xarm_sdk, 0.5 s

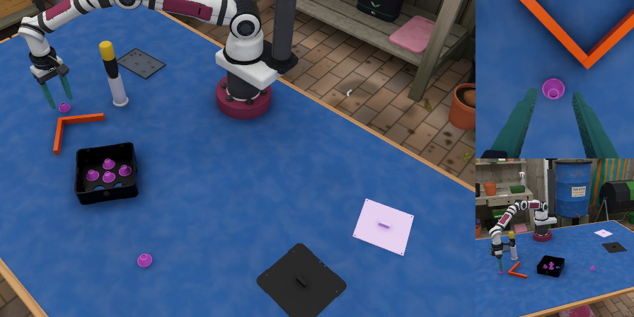R 402 -378 41, 0 -1 -100, 100 0 0, 46. Camera 776 697 961, -47 -44 -77, -68 73 0
arm.set_servo_cartesian([402.4, -378.2, 40.6, 179.8, 0.3, 90.2])
arm.set_gripper_position(494)

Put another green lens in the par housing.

arm.set_servo_cartesian([400.8, -379.7, 16.7, 179.8, 0.3, 90.2])
